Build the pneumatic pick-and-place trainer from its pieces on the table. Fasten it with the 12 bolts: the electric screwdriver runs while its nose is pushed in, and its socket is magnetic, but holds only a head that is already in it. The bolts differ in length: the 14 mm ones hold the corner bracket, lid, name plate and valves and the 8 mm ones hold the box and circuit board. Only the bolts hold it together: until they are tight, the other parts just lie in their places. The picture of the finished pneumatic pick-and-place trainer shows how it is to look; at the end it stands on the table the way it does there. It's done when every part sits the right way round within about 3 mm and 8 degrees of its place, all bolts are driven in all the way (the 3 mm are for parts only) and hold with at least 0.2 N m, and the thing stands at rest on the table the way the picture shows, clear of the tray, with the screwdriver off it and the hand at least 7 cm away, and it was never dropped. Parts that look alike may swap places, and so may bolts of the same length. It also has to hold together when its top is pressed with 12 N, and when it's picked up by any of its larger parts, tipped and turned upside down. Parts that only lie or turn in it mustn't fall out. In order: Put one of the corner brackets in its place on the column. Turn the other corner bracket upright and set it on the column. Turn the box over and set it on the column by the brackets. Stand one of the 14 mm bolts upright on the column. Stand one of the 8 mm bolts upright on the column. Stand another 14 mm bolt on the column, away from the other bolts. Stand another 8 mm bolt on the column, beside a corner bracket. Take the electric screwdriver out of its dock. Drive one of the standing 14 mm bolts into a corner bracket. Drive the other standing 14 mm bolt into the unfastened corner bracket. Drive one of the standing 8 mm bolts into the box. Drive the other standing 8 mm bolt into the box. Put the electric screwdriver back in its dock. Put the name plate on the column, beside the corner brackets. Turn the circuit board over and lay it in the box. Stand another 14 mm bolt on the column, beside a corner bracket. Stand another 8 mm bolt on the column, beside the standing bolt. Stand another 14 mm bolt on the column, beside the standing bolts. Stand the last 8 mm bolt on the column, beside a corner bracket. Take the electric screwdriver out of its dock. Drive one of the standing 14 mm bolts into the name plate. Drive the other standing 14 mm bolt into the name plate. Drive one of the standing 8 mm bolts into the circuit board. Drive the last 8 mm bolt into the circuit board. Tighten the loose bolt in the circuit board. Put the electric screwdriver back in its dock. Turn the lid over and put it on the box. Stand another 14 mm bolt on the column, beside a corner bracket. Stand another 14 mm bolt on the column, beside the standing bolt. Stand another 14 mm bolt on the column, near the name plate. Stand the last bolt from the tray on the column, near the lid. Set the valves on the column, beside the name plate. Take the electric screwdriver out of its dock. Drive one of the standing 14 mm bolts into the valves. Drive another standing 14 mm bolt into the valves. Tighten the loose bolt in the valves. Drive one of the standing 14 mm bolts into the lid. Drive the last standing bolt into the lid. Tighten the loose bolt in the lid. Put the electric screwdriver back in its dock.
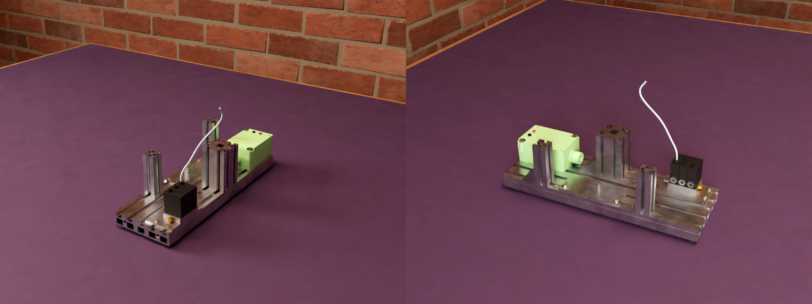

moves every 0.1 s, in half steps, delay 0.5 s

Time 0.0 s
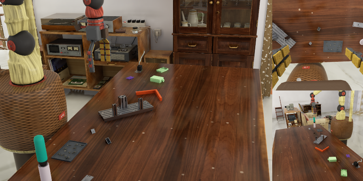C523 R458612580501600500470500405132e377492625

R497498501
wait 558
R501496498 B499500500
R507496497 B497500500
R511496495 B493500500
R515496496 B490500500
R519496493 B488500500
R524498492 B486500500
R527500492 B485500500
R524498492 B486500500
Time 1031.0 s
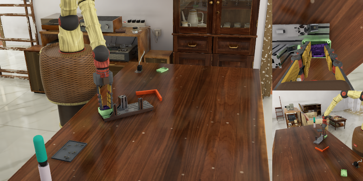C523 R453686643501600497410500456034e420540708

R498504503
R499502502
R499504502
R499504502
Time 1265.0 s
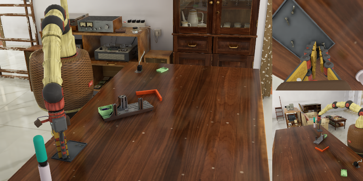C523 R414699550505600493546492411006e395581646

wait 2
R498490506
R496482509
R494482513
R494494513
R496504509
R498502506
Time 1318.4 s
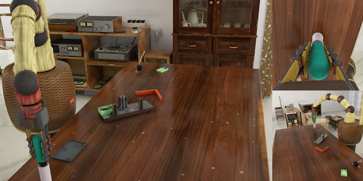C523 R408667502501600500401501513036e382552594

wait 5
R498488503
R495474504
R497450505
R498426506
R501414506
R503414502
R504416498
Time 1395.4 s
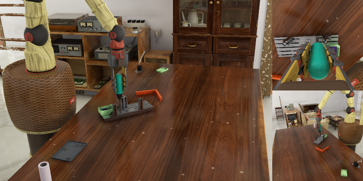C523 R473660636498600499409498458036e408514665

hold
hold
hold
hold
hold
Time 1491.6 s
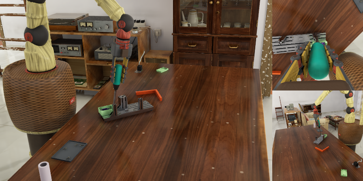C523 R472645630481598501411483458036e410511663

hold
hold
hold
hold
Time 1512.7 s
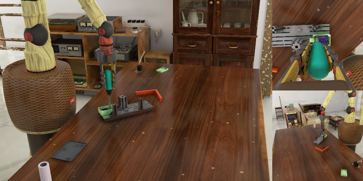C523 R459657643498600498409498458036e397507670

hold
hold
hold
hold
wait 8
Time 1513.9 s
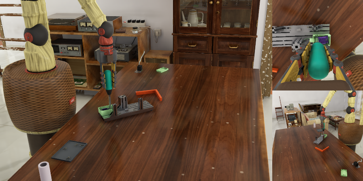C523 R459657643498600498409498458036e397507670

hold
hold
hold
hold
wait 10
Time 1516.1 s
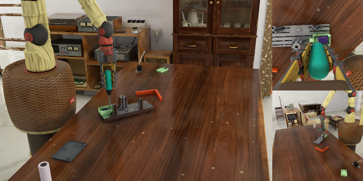C523 R459657643498600498409498458036e397507670

hold
hold
hold
hold
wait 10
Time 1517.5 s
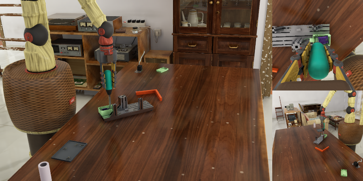C523 R459657643498600498409498458036e397507670

hold
hold
hold
hold
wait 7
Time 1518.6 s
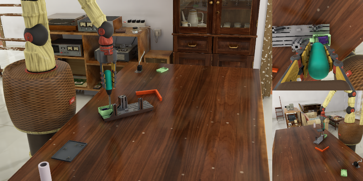C523 R459657643498600498409498458036e397507670

hold
hold
hold
hold
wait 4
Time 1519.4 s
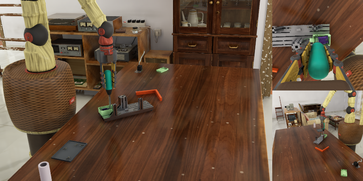C523 R459657643498600498409498458036e397507670

hold
hold
hold
hold
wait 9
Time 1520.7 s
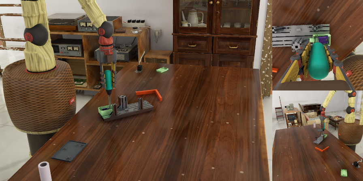C523 R459657643498600498409498458036e397507670

hold
hold
hold
hold
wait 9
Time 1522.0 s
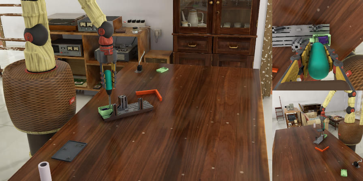C523 R459657643498600498409498458036e397507670

hold
hold
hold
hold
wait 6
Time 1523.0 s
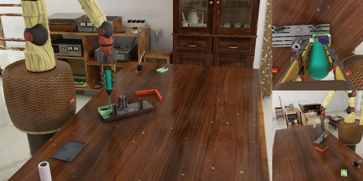C523 R459657643498600498409498458036e397507670

hold
hold
hold
hold
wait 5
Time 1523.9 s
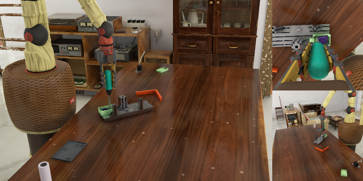C523 R459657643498600498409498458036e397507670

hold
hold
hold
hold
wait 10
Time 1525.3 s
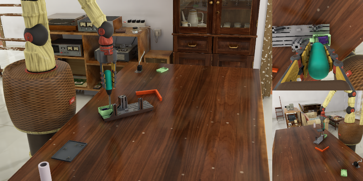C523 R459657643498600498409498458036e397507670

R498496499
R498498499
R500500500
R500500500
R500500500
hold
R498498499
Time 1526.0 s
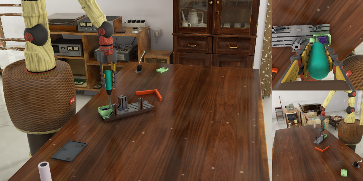C523 R459657642498600498409498458036e398507670

R497498501
hold
R496498499
R497494501
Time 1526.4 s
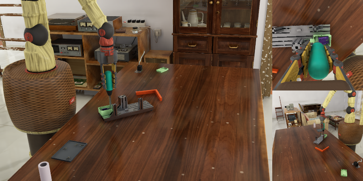C523 R460658643498600498409498458036e399508670

hold
hold
R498496499
hold
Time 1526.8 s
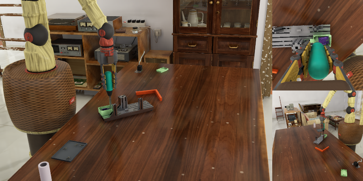C523 R460658643499600498409498458036e399508670

hold
hold
hold
hold
hold
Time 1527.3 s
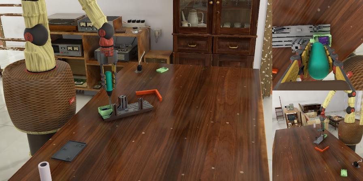C523 R460658643498600498409498458036e399508670

R498496499
R498496496
R499496494
hold
R501496496497502501500
hold
R499498494
R499496494
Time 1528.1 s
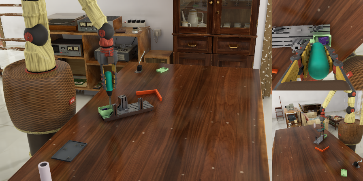C523 R460659642498600499409498458036e399508669

R499496494
R501496496
hold
hold
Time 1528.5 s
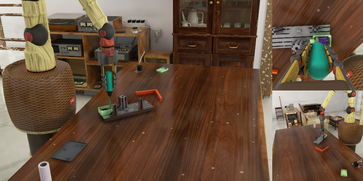C523 R460659642498600499409498459036e400508669

hold
hold
hold
hold
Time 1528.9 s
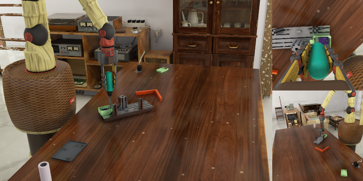C523 R460658641498600498409497459036e400509669

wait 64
R498494499
R498488499
R498486499
hold
R497494501
hold
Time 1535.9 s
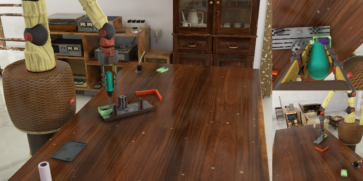C523 R460658641498600498409497459036e400508669

hold
hold
hold
hold
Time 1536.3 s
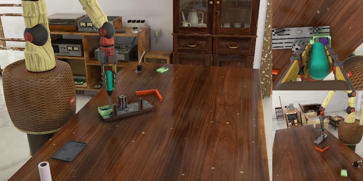C523 R460657641498600498409497459036e399508670

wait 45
R496496502
R492496504
R493498503
hold
R498498499
R497498501
R496500499
hold
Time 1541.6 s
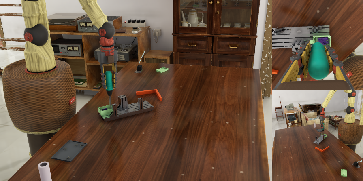C523 R460658642498600498409497459036e398508670

R498498499
R497494501
hold
hold
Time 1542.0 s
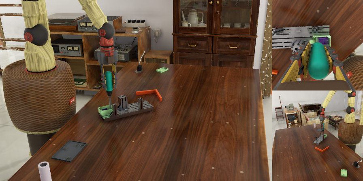C523 R460658642498600498409497459036e399508670

hold
hold
hold
hold
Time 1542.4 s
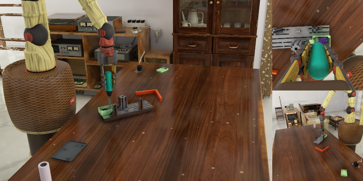C523 R459658642498600498409497459036e399508670

hold
hold
hold
hold
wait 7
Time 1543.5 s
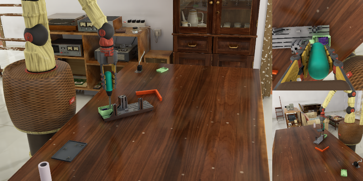C523 R459658642498600498409497459036e399508670

hold
hold
hold
hold
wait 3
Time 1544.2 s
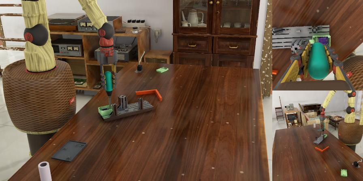C523 R459658642498600498409497459036e399508670

hold
hold
hold
hold
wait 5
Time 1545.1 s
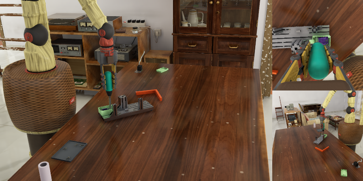C523 R459658642498600498409497459036e399508670

hold
hold
hold
hold
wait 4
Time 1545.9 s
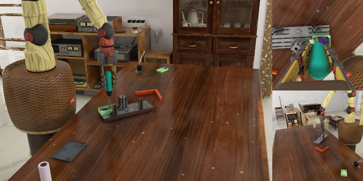C523 R459658642498600498409497459036e399508670

hold
hold
hold
hold
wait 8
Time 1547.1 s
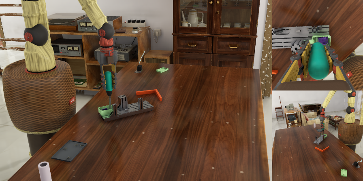C523 R459658642498600498409497459036e399508670

hold
hold
hold
hold
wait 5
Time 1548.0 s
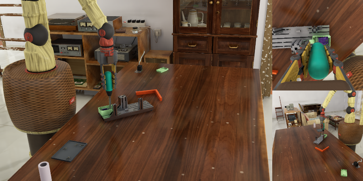C523 R459658642498600498409497459036e399508670

hold
hold
hold
R498492499
R497488501
R497488501
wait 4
